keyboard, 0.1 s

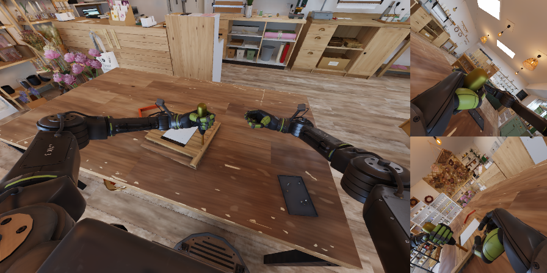R 179 400 466, -96 12 -25, -25 -1 97, 5, tips 17 32 106, 18 61 108, 6 43 74, -10 41 66, -22 39 59. L 32 336 375, 70 -7 -71, -69 18 -70, 0, tips 36 -65 102, 20 -35 72, 6 -33 72, -9 -29 69, -20 -28 67. Base. Head 17 47. Camera 536, 0 73 68, 100 0 0

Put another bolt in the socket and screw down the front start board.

L> r1
